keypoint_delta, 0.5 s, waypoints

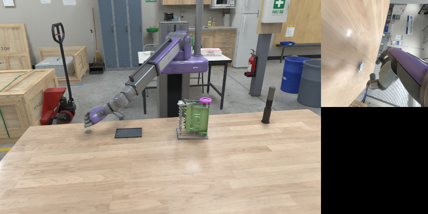R -414 610 1107, -74 59 33, -43 -3 -90, 14, tips 16 24 105, 17 72 104, 7 35 83, -8 30 76, -18 31 68. Base. Camera 659, -1 42 91, 100 1 0

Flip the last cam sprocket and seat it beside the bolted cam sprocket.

R447466522603582465584579459t500495500i499504502m499502504r500501503l500502503
